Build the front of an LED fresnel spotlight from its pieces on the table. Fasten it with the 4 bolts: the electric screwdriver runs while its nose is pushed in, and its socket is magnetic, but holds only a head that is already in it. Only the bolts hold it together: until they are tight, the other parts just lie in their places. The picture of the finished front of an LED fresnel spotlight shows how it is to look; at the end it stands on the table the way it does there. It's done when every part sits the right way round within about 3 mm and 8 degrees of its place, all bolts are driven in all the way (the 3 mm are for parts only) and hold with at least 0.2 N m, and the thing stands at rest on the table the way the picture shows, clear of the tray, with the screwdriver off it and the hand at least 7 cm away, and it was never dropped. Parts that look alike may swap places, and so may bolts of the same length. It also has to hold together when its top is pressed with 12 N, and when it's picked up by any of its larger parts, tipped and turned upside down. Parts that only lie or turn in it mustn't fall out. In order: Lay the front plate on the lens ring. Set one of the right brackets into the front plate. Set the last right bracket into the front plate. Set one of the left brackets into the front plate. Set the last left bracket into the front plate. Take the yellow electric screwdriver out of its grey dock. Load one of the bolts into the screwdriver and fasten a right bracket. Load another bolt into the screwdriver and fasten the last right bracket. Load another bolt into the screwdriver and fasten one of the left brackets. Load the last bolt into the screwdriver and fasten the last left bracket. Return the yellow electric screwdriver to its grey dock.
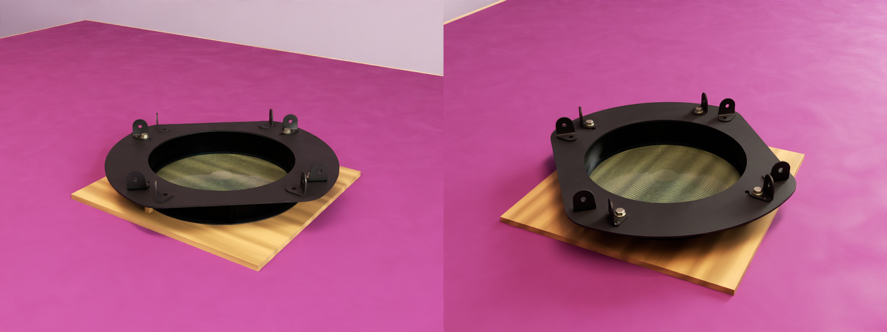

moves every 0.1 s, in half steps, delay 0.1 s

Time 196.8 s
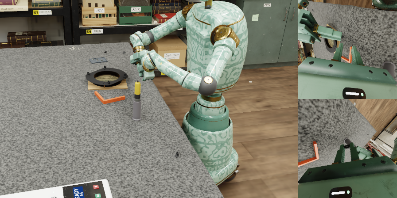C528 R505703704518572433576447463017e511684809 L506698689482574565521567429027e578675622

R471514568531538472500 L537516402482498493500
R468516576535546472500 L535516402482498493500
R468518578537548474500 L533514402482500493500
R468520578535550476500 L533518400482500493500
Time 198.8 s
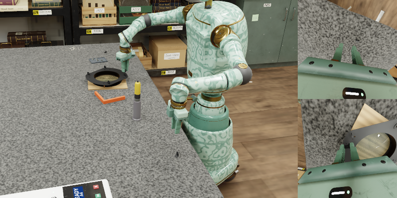C528 R476725766501600500434501425017e506661832 L544715585499600505535505407027e612653609

L514504459490500499500
R500500500 L505500480
L502500494
hold
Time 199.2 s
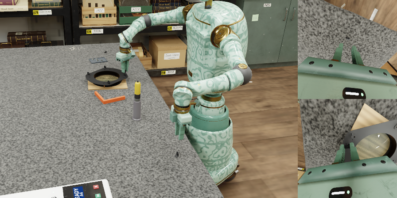C528 R476726766501600500434501425017e506662832 L547716577500600500536500407027e611654609

hold
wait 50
R502500500500502500500
R502504500500504502500
R502510500498506502500
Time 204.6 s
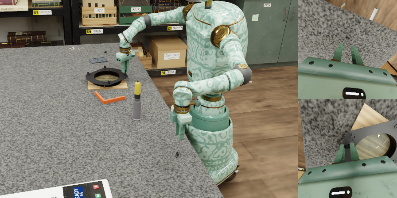C528 R476726765501600500433501426017e506662832 L547717577500600500536499407027e611654609

R500512502498506502500
R500512502500504500500
R500508500
R502506500
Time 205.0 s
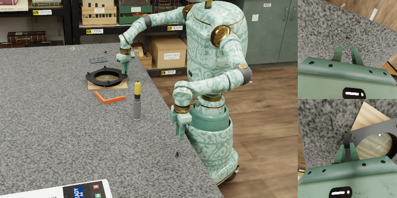C528 R476728766500600500431500428017e507663832 L547717577500600500536499407027e611654609

hold
hold
R500500500
hold
hold
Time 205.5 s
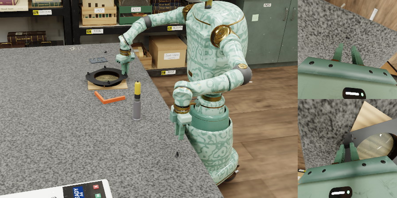C528 R476729766500600500431500428017e507664832 L547717577500600500536499407027e611654609

R502500498
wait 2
R504500500
R504502502
R502502502
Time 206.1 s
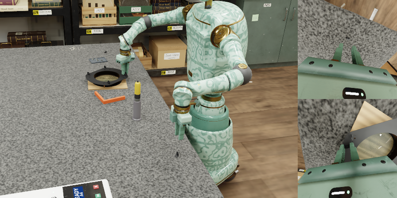C528 R476729766500600500431500428017e507664832 L547717577500600500536499407027e611654609

hold
hold
R500500500
R502500498
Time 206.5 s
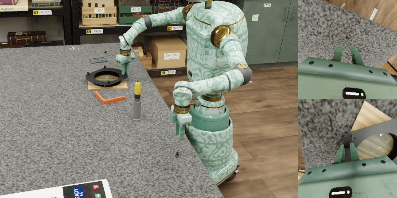C528 R476729766500600500431500428017e507664832 L547717577500600500536499407027e611654609

hold
hold
R502500500
hold
hold
hold
R502500498
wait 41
R502500500500500500515
